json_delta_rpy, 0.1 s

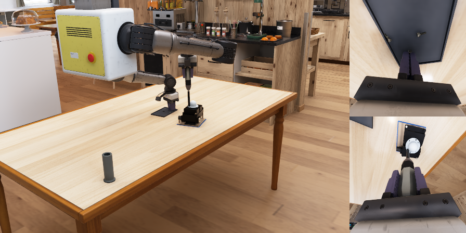R 493 -132 272, 3 -1 -100, 57 -82 2, 30. L 609 71 17, 9 -2 -100, 34 94 1, 2. Base. Camera -1073 -1215 733, 75 57 -34, 59 -80 -3

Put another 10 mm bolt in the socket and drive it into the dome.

{"right": {"grip": 0.00}, "left": {"grip": 0.00}}
